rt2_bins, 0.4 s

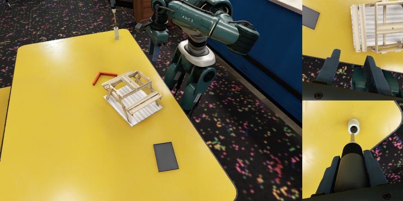R 334 -693 302, 0 0 -100, -50 -87 0, 35. L 388 302 423, 13 -4 -99, 0 -100 4, 40. Base. Camera 663 988 885, -26 -66 -70, -93 36 0

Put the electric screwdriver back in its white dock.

0 128 128 128 128 128 128 255 128 128 128 128 128 128 163 128 122 128
